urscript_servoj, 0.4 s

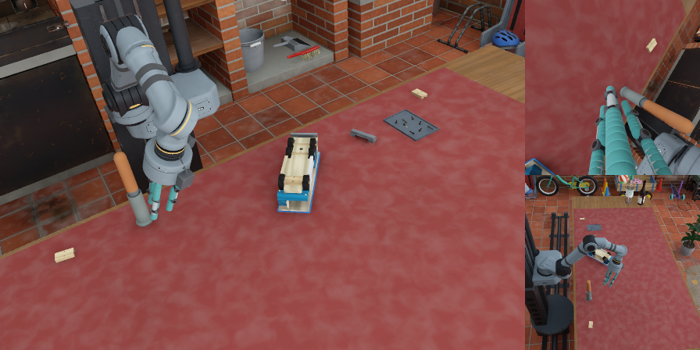R joints 33 -37 35 88 -43 93 -7, 506 -141 147, -31 -27 -91, -15 -93 33, 37. Torso joints 676. Base. Camera 1423 -240 906, -72 30 -63, 47 87 -13
servoj([0.5812, -0.6438, 0.6029, 1.5306, -0.7456, 1.6253, -0.1158])
rq_move(181)
set_torso([0.676])
set_base([0.000, 0.000, 0.0000])

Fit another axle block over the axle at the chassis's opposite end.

servoj([0.8569, -0.5803, 0.4483, 1.7166, -0.4461, 1.3797, 0.1955])
rq_move(178)
set_base([0.000, 0.000, 0.0001])
